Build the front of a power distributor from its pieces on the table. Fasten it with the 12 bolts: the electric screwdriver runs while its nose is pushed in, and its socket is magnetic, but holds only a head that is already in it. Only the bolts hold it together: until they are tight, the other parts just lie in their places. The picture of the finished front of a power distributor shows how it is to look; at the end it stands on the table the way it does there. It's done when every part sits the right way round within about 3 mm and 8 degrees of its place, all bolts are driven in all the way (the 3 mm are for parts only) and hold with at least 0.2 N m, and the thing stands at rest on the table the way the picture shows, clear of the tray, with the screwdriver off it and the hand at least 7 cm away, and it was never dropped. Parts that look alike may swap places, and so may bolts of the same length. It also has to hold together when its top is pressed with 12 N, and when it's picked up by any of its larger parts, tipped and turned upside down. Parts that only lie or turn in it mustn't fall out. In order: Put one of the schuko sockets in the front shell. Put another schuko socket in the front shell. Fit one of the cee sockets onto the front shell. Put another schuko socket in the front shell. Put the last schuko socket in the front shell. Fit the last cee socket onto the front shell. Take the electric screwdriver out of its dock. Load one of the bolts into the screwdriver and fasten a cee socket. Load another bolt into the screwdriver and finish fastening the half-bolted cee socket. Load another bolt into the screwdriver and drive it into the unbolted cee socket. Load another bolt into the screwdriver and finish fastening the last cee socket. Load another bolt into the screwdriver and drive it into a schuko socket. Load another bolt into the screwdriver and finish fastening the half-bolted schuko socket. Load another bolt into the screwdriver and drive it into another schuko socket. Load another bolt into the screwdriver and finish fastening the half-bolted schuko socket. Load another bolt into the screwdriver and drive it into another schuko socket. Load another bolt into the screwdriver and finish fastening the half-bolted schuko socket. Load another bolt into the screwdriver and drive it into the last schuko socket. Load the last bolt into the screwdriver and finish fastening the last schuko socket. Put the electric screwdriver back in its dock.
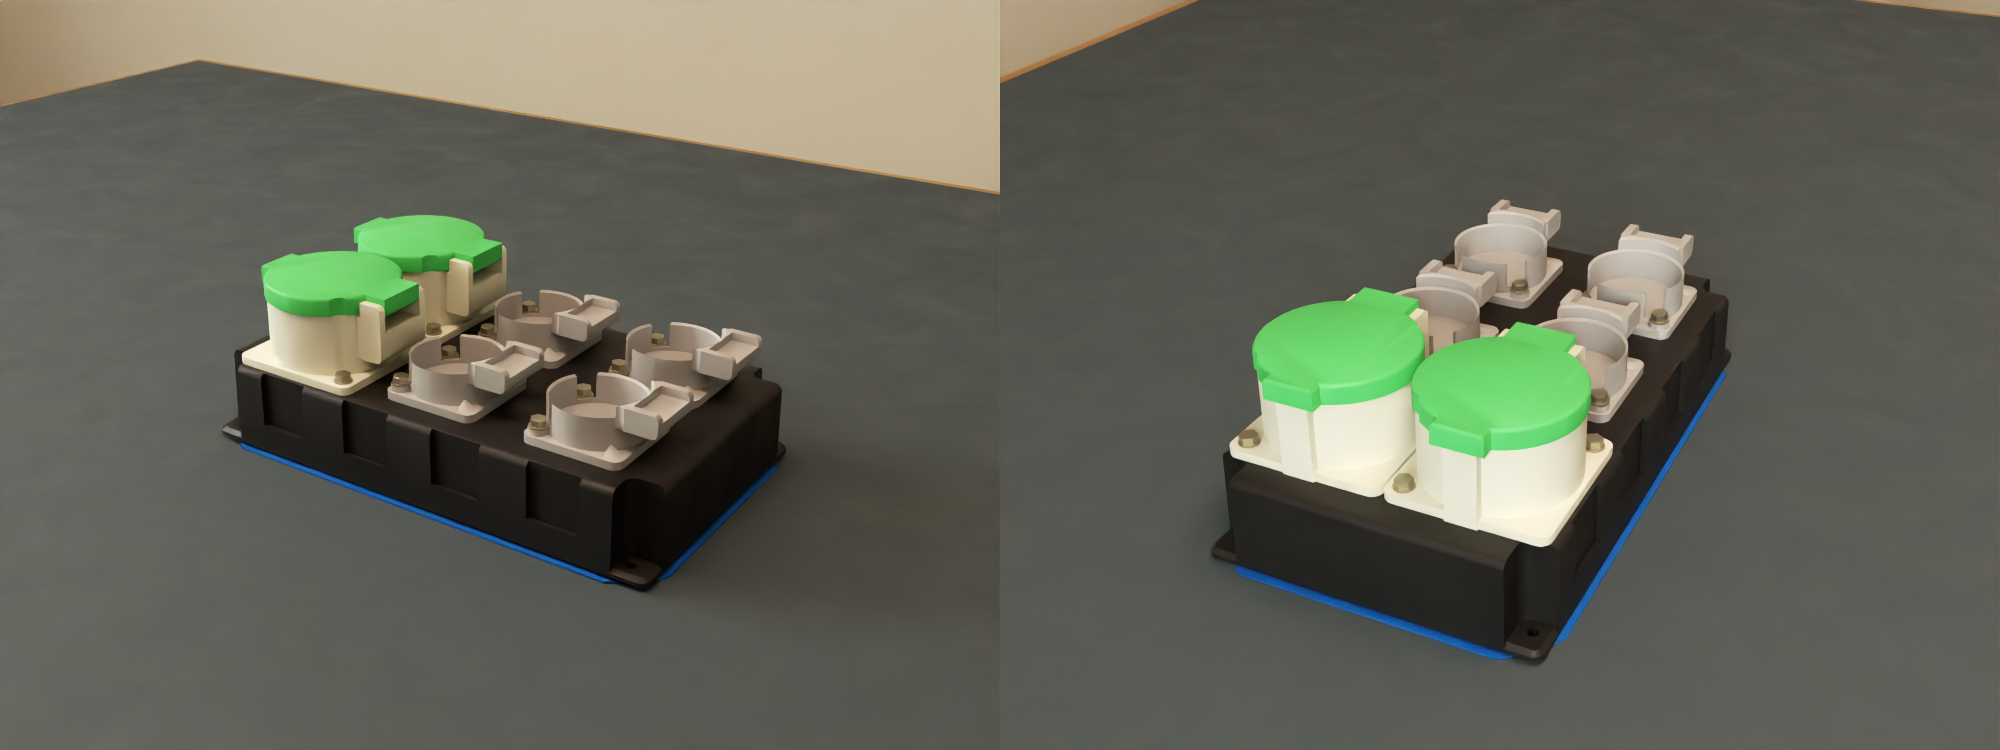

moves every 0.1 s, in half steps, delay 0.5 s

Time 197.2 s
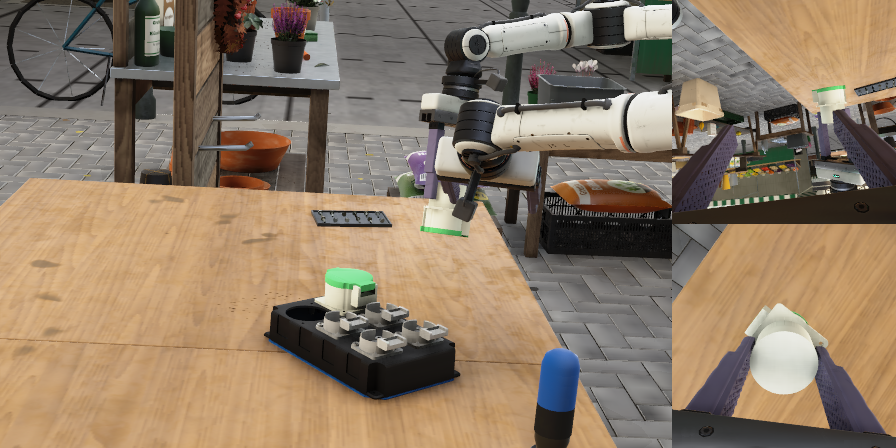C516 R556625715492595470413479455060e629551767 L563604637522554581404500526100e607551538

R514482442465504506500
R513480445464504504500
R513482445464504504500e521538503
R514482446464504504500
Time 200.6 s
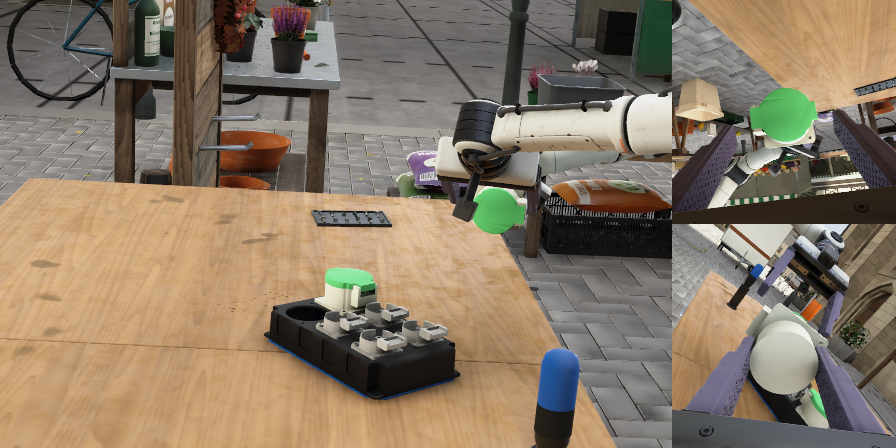C516 R569610660474500403417450522060e653597758 L563604638522554581404500526100e607552538

L504510516
L501504506500500500500
hold
hold
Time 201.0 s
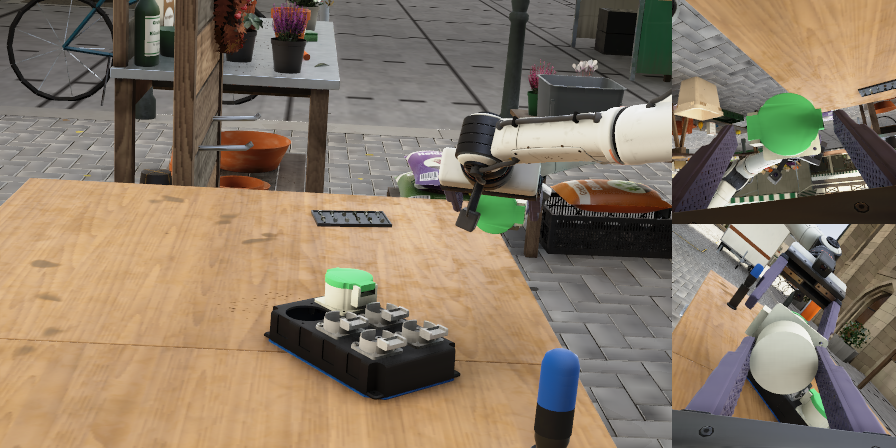C516 R569610660474500403417450522060e653597758 L565609646523553582404500527100e604555541

L502500499500500500460
L502500499500500500460
L500500500500500500460
hold
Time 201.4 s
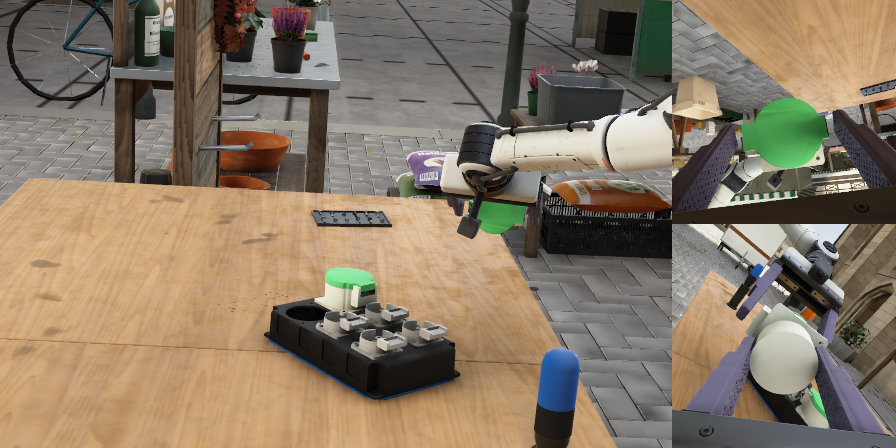C516 R569610660474500403417450522060e653597758 L566611650523552582404500527100e603557543

L501500502500500500460
L503500501500500500490
L503498501500500500490
L502500499500502500490
L500500500
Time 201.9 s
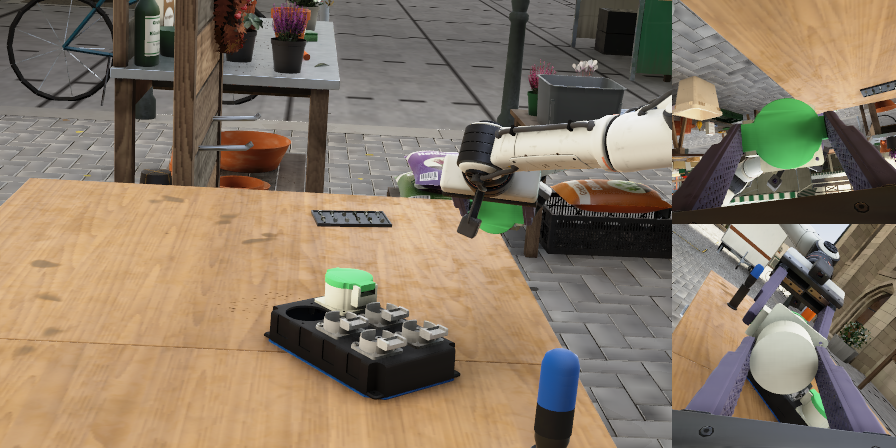C516 R569610660474500403416450522060e653597758 L566612650522552582404500527082e603557543

R500500500
L503500501500500500500
hold
hold
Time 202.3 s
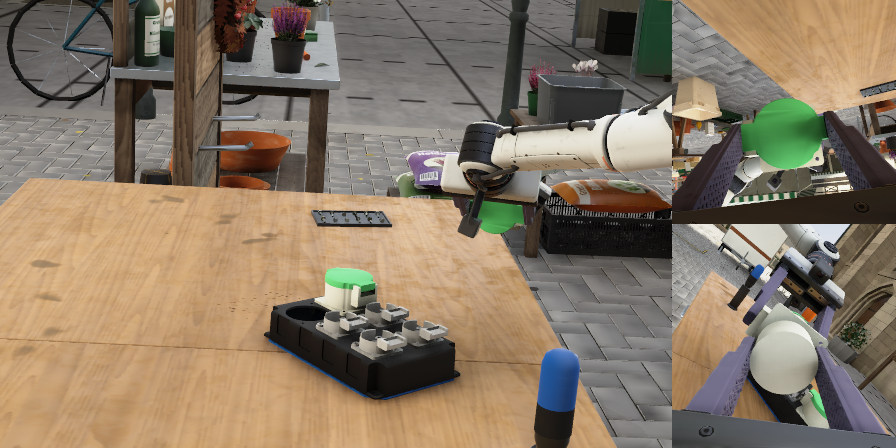C516 R569610660474500403416450522060e653597758 L566611650522553582404500526082e603557542

hold
hold
hold
hold
